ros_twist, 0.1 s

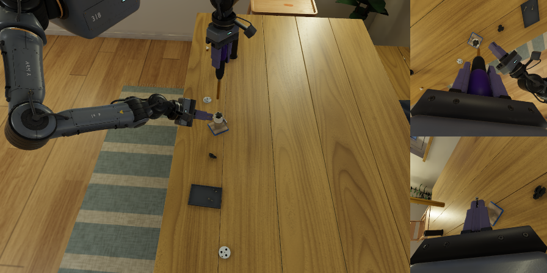R 488 -10 136, 58 65 -49, 31 -73 -61, 2. L 482 64 340, 2 -7 -100, -17 -98 7, 34. Base. Camera 851 -545 918, -33 47 -81, 82 58 0

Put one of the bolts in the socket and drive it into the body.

right_twist: {linear: {x: -0.051, y: 0.072, z: 0.026}, angular: {x: -0.38, y: -1.05, z: 0.49}}
right_gripper: {position: 0.004}
left_twist: {linear: {x: 0.007, y: -0.011, z: 0.010}, angular: {x: -0.06, y: 0.01, z: 0.00}}
left_gripper: {position: 0.000}
cmd_vel: {linear: {x: 0.000, y: 0.000}, angular: {z: 0.00}}
